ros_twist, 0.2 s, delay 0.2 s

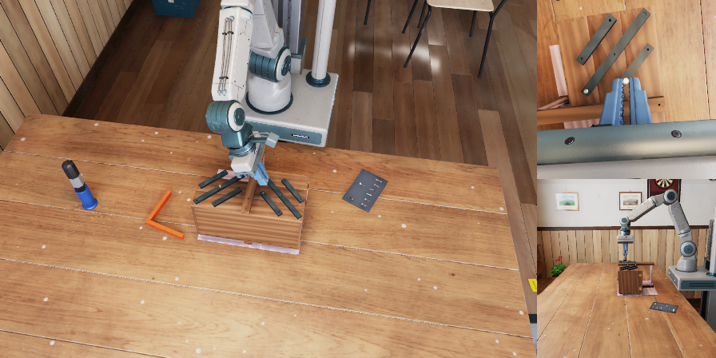R 512 84 1033, -1 38 -93, 100 1 -1, 6. Base. Camera 1179 246 1937, -59 -13 -80, -22 98 0

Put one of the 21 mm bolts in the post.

twist: {linear: {x: 0.061, y: -0.067, z: -0.081}, angular: {x: 0.12, y: -0.06, z: 0.06}}
gripper: {position: 0.000}
cmd_vel: {linear: {x: 0.000, y: 0.000}, angular: {z: 0.00}}
